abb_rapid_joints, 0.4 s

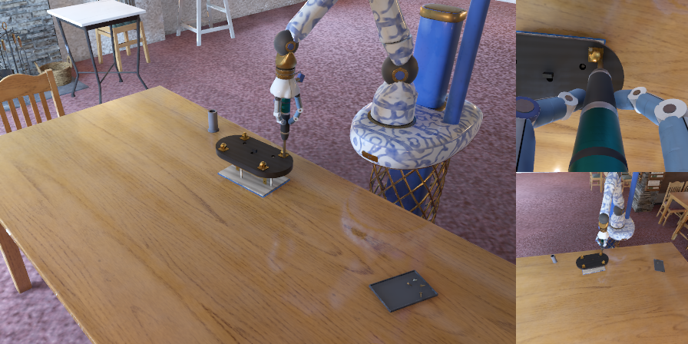R joints 58 17 26 122 -10 44 -94, 361 -211 249, -1 0 -100, 36 93 0, 19, tips 0 -24 145, 17 10 145, -6 8 144. Torso joints 597. Base. Camera 1382 713 933, -59 -60 -54, -72 70 0
MoveAbsJ [57.5,16.5,25.6,122.0,-10.4,43.9,-94.2], vmax, fine, tool0;
g_MoveTo 19.4;
Set_thumb [0.0,-23.6,144.7];
Set_index [17.2,10.0,145.2];
Set_middle [-5.9,7.6,144.0];
Set_torso [596.6];
Set_base [0.0,0.0,0.0];

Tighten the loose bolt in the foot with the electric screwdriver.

MoveAbsJ [57.3,17.3,25.3,122.4,-10.8,42.9,-93.8], vmax, fine, tool0;
g_MoveTo 19.7;
Set_thumb [0.0,5.5,128.8];
Set_index [-18.0,-12.4,116.2];
Set_middle [22.1,-12.4,115.1];
